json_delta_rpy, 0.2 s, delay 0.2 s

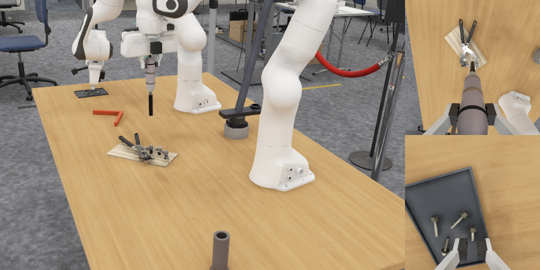R 432 -714 789, 13 -3 -99, -19 -98 0, 13. L 382 57 1102, 0 0 -100, -98 -18 0, 32. Camera 856 1509 1522, -39 -83 -41, -91 41 4

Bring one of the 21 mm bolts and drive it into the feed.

{"right": {"position": {"x": 0.0, "y": 0.2, "z": -1.7}}, "left": {"grip": 0.00}}
